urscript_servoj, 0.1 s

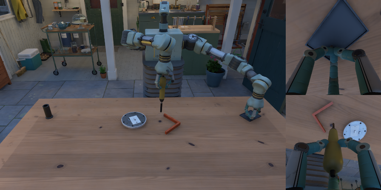R joints 111 7 -102 57 -107 119 -67, 585 -51 1039, -5 -3 -100, -26 -97 4, 23, tips 0 -20 145, 17 9 145, -16 9 146. L joints 62 55 -59 59 -141 107 66, 535 530 775, 0 0 -100, -17 99 0, 0, tips 0 7 143, 5 -2 142, -5 -2 142. Torso joints 302. Base. Camera 1533 -159 1545, -86 0 -51, 1 100 -1
servoj([1.9332, 0.1234, -1.7876, 0.9884, -1.8709, 2.0805, -1.1719]) # right
rq_move(214) # right
set_thumb([0.000, -0.020, 0.145]) # right
set_index([0.017, 0.009, 0.145]) # right
set_middle([-0.016, 0.009, 0.146]) # right
servoj([1.0877, 0.9548, -1.0307, 1.0269, -2.4680, 1.8632, 1.1481]) # left
rq_move(255) # left
set_thumb([0.000, 0.007, 0.143]) # left
set_index([0.005, -0.002, 0.142]) # left
set_middle([-0.005, -0.002, 0.142]) # left
set_torso([0.302])
set_base([0.000, 0.000, 0.0000])

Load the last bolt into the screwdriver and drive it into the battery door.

servoj([1.9349, 0.1224, -1.7878, 0.9861, -1.8703, 2.0827, -1.1741]) # right
rq_move(241) # right
set_thumb([0.003, 0.010, 0.126]) # right
set_index([-0.017, -0.014, 0.115]) # right
set_middle([0.011, -0.009, 0.127]) # right
servoj([1.0845, 0.9539, -1.0303, 1.0252, -2.4676, 1.8609, 1.1495]) # left
rq_move(203) # left
set_thumb([0.000, -0.016, 0.127]) # left
set_index([-0.022, 0.013, 0.118]) # left
set_middle([0.023, 0.013, 0.117]) # left
set_base([0.000, 0.000, 0.0003])
